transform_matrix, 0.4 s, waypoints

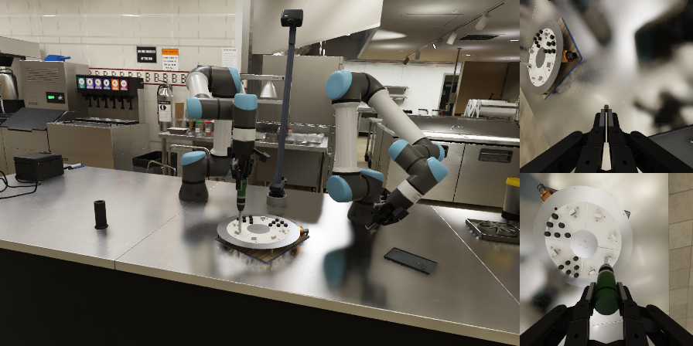R 472 -52 232, 1 -1 -100, 98 -21 1, 30. L 381 408 106, -4 -60 -80, -46 72 -52, 2. Camera 1476 230 532, -95 -21 -25, -23 97 5
right matrix: 0.208 0.978 0.011 0.472 0.978 -0.208 -0.010 -0.052 -0.007 0.013 -1.000 0.232; gripper: 0.030
left matrix: -0.888 -0.458 -0.042 0.381 -0.345 0.723 -0.598 0.408 0.305 -0.516 -0.800 0.106; gripper: 0.002

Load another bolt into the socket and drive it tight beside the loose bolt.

right matrix: 0.209 0.978 0.013 0.472 0.978 -0.208 -0.011 -0.052 -0.008 0.015 -1.000 0.232; gripper: 0.000
left matrix: -0.513 -0.855 -0.081 0.364 -0.426 0.335 -0.840 0.361 0.745 -0.397 -0.536 0.121; gripper: 0.000
